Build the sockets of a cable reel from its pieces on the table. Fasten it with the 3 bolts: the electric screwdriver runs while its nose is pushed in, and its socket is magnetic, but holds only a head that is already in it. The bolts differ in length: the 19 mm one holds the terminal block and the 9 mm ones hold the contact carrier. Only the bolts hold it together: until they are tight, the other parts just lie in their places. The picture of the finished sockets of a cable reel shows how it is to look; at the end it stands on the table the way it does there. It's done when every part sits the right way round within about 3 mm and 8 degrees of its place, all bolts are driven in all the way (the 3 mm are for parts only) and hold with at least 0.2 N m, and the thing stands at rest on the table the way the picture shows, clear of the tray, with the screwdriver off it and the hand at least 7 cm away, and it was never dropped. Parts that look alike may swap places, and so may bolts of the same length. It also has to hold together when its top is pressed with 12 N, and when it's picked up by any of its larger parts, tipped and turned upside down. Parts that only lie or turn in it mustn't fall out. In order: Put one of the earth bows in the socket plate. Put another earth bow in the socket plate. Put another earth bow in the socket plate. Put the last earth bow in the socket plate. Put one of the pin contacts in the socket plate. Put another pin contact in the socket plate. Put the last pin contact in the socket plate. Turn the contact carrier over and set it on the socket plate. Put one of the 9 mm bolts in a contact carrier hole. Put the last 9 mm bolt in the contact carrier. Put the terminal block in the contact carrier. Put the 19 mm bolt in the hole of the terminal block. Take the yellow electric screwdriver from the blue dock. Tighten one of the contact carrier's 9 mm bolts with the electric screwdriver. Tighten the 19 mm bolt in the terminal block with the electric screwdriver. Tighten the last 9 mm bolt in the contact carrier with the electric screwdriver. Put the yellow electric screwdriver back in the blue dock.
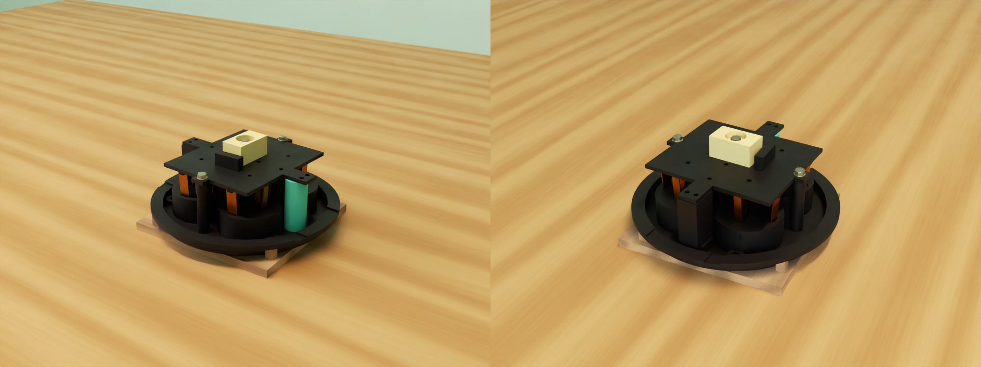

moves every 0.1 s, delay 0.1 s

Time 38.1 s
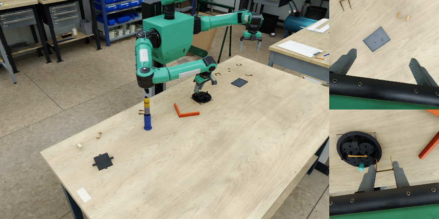C536 R551714596478594526425501434036e472670562 L647680677500600500600500498110e652647768

R492504483507511505500
R495502489505507503500
R496502494503504502500
hold
hold
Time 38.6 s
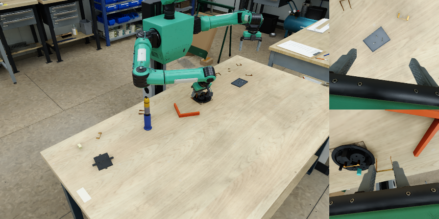C536 R547717588476588541415501448036e467669561 L647680677500600500600500498110e652647768

hold
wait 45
R500499502
R503500505499500499500
R507500510498500497500
R511500516497501496500
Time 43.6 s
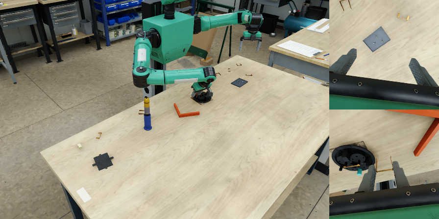C536 R548717589477588541414501448036e468669561 L647680677500600500600500498110e652647768

R514500521496501495500
R516501524496501494500
R516501523496501495500
R514501520496501496500
R511501517497500497500
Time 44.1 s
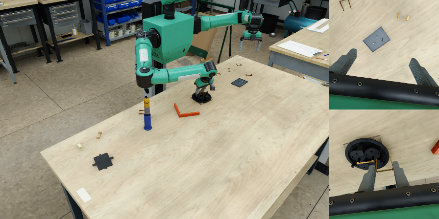C536 R556717599485593535414505449036e473670562 L647680677500600500600500498110e652647768

R508502513499500498500
R505503509
R503504506
R501506503
R499507501
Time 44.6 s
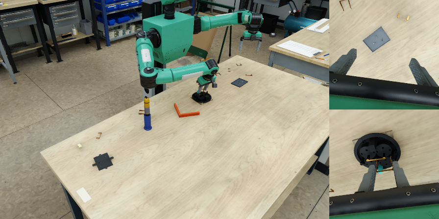C536 R560719605488594532414506449036e477671562 L647680677500600500600500498110e652647768

R499508500
R499508500
R499507500
R499505500
hold
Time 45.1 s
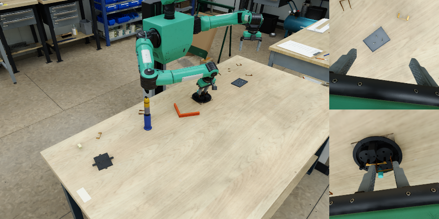C536 R560723605487594532414506449036e477673563 L647680677500600500600500498110e652647768

R499500500
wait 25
R499500500
hold
R499501500
R499501500
R499502500
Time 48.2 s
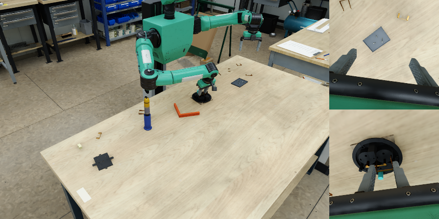C536 R560724605488594532414506449036e477674563 L647680677500600500600500498110e652647768

hold
R499501501
hold
R499500501
hold
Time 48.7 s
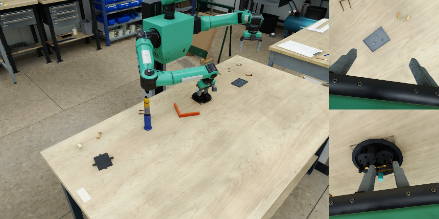C536 R560725605488594532414506449036e477674563 L647680677500600500600500498110e652647768

hold
R499499500
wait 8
R498500500
hold
R498501500
R499501500499500502500
R499500500498500503500
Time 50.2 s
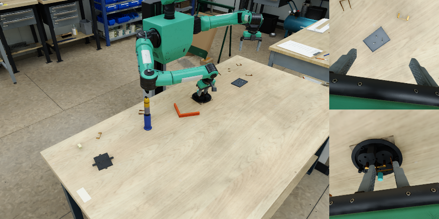C536 R560725605487594532414506449036e477674563 L647680677500600500600500498110e652647768

R500500501498500503500
R500500501498500502500
hold
R499500501
R499500502500499500500
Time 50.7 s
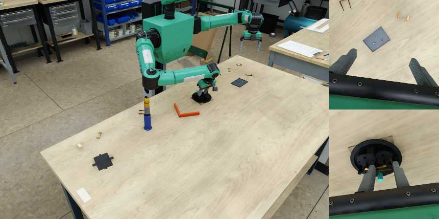C536 R560726605483594530414501449036e480674563 L647680677500600500600500498110e652647767

R498499502
R499499501500499500500
R499500501500499500500
R499500501500498500500
R499500501500498499500
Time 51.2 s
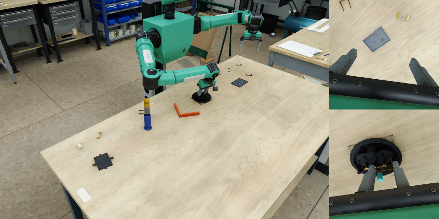C536 R560726606482594529415500448036e480674563 L647680677500600500600500498110e652647768

R499500501500498499500
R499500501500498500500
hold
R499500501501499501500
R499500500503500501500
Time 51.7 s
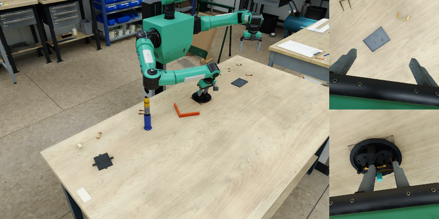C536 R560726606482594529416501445036e481674563 L647680677500600500600500498110e652647768

R499500499505500502500
R500500499505501503500
R500499498505502504500
R501499498505502503500
R500500498505501502500
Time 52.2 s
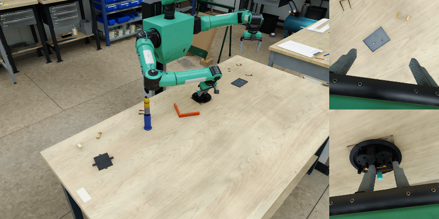C536 R561726605477590537415501447036e482675564 L647680677500600500600500498110e652647768

R500501499
R499501500
hold
R499500500
R499501500
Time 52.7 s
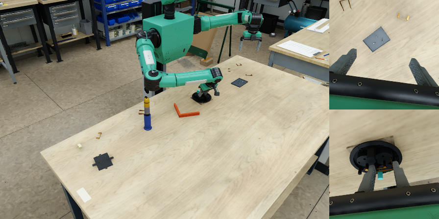C536 R561727605476588540415502447036e482676564 L647680677500600500600500498110e652647768

hold
R499501500
R499501500
R499501500
hold
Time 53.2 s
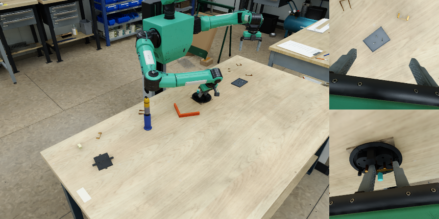C536 R561728605476588540415502447036e482677564 L647680677500600500600500498110e652647768

R499500500
hold
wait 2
Re501524506
hold
hold
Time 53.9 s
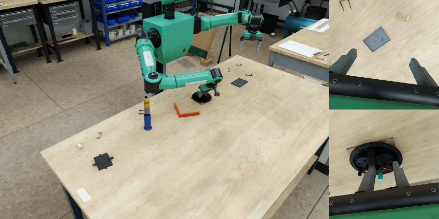C536 R561728605477588541415502447036e482680565 L647680677500600500600500498110e652647768

R499499501500500501514
R499499501500500501507
hold
hold
hold
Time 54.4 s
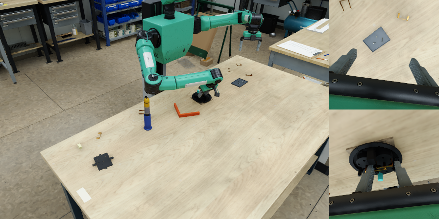C536 R561728605476588541415501447043e482683565 L647680677500600500600500498110e652647768

R499498501
R499496501500500499500
R500492500499500499500
R500488498498500498500
R503482495494500496500
R505478491489500493500
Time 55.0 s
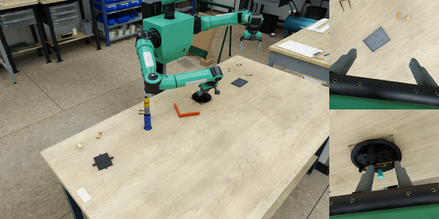C536 R561724604478590539415501447043e482681565 L647680677500600500600500498110e652647768

R508475487485500491500
R508475486483500491500
R507479488486500493500
R504485492491500495500
R501492496495500497500
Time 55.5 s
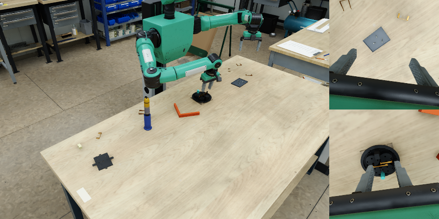C536 R566713598491598515415500447043e482672563 L647680677500600500600500498110e652647768

hold
hold
R499499501
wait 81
B500506500
B499517500
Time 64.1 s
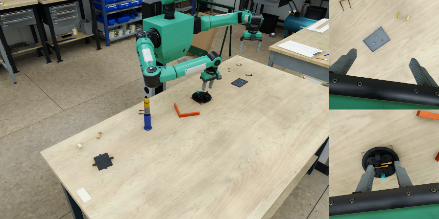C536 R566711597493599512415500447043e482670563 L647680677500600500600500498110e652647768

B498529500
B497539500
B497549500
B497557500
B496562500
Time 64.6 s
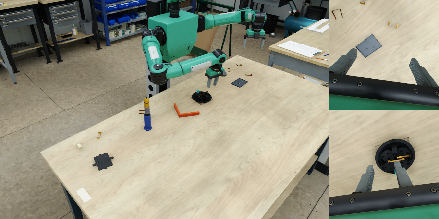C536 R577711609493599512415500447043e493670575 L658680689500600501600500498110e663647780

B496565500
B496567500
B496565500
B496562500
B497556500
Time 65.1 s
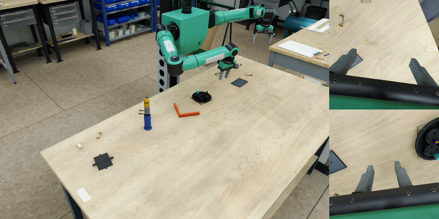C536 R600711635493599512415500447043e516670600 L681680715500600500600500498110e686647805

B497548501
B497539500
B498528500
B499516500
hold
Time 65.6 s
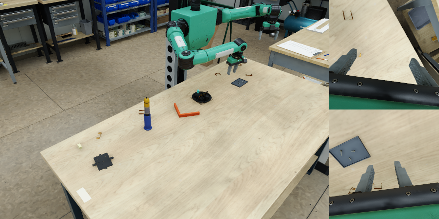C536 R616711652492599512415500447043e532670617 L697680732499600500600501498110e702647822

hold
hold
hold
hold
hold
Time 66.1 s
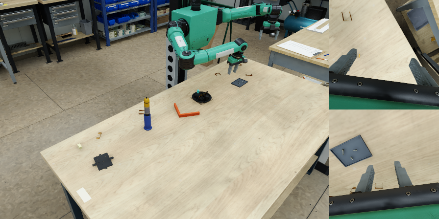C536 R617711653493599512415500447043e533670618 L698680733500600500600500498110e703647823

hold
hold
hold
hold
hold
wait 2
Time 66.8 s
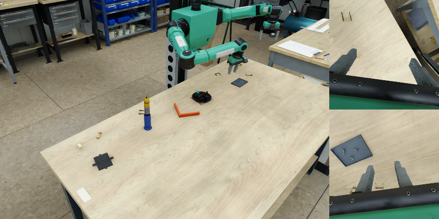C536 R617711653493599512415500447043e533670618 L698680733500600500600500498110e703647823

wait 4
R501499503499498499500
R504499505498495499500
R507499510496489497500
R510499513495484496500
R513500518493480494500
R515501521493477492500
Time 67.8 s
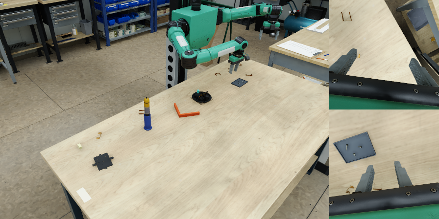C536 R620711657495600506424500435043e537670619 L698680733500600500600500498110e703647823

R517500522493475491500
R517498521494474490500
R517498523495474489500
R516499525496475489500
R517500527496475489500
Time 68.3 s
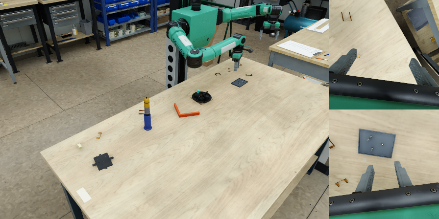C536 R630711668512599495460500408043e545669621 L698680733500600500600500498110e703647823

R517499528497474489500
R515498530499474488500
R513498531501475488500
R513498532502475488500
R514498533502474488500
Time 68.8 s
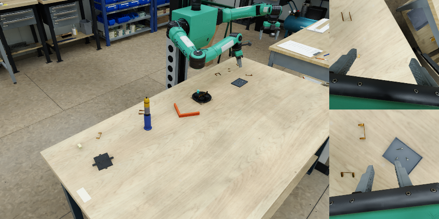C536 R638711684533594502507499400043e550672623 L698680733500600500600500498110e703647823

R514498533503474489500
R514497533505475489504
R512498533506475489500e505513505
R510499533507474490497
R509501533507474491500
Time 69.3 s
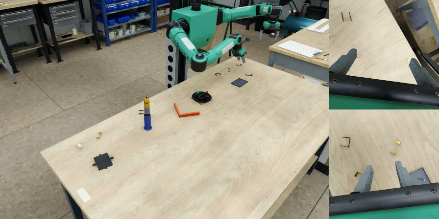C536 R646710701545586526551499414047e553679626 L698680733500600500600500498110e703647823

R509504532508475491500
R507508530509475492500
R506513529510475493500
R506516528510475494500
R505518528510475495500
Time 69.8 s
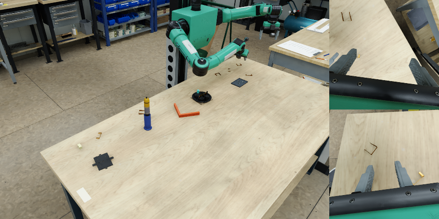C536 R651714718537573558585500447044e558690631 L698680733500600500600500498110e703647823

R505518527510476495500
R505519526511475496500
R505519526511475498500
R505518525510476499500
R503516522509479499500
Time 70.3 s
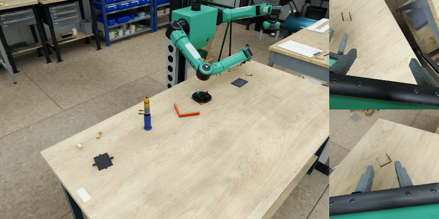C536 R655724732508558581599500490044e568704645 L698680733500600500600500498110e703647823

R501513517508483500500
R499508512505488500500
R499504507503493500500
hold
R499500501
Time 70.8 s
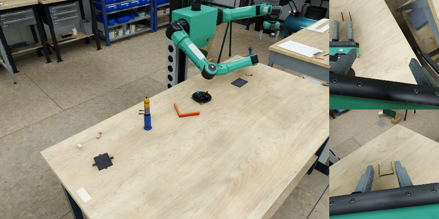C536 R656731740485547587598500518044e578710658 L698680733500600500600500498110e703647823

hold
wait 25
R499500500
R499502501
R499504501500499500500
R499504501
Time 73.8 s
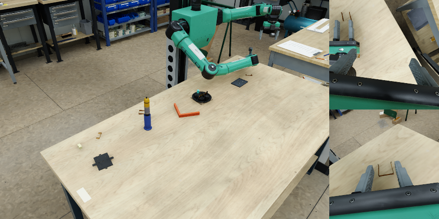C536 R656731740484547587598500518044e578710658 L698680733500600500600500498110e703647823

R498504500
R498505500
R499505501
R499505502
R499505501
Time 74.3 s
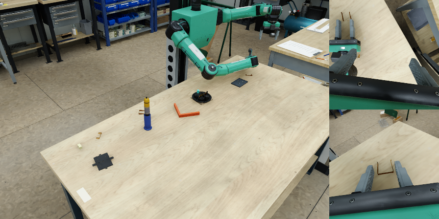C536 R656734741484547587598500519044e578711659 L698680733500600500600500498110e703647823

R499505500
R499504500
R499503501
R499502500
R498501500
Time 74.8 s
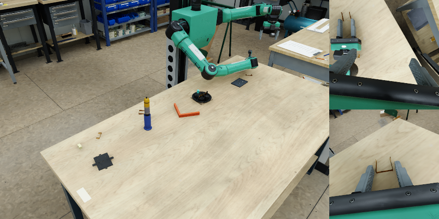C536 R656737741484547587598500519044e578712660 L698680733500600500600500498110e703647823

R498501500
R499501500
R499501500
R499499500
hold
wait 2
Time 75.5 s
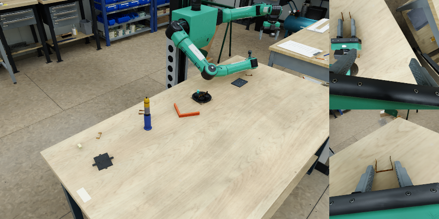C536 R656738741484547587598500519044e578712660 L698680733500600500600500498110e703647823

hold
hold
hold
hold
hold
hold
hold
hold
hold
hold
hold
hold
hold
hold
hold
hold
hold
hold
hold
hold
hold
R499499500500500500493
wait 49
R499499500500499500496
hold
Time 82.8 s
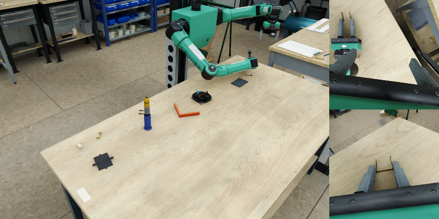C536 R656738741484547587598500519037e578712660 L698680733500600500600500498110e703647823

hold
hold
R498499500500500500490
hold
hold
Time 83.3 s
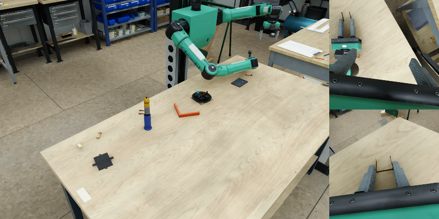C536 R656738741483547586598500519036e578712660 L698680733500600500600500498110e703647823

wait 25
R500497500
R500493500
R499488498499501500500
R497483495498504499500
R495478490495509499500
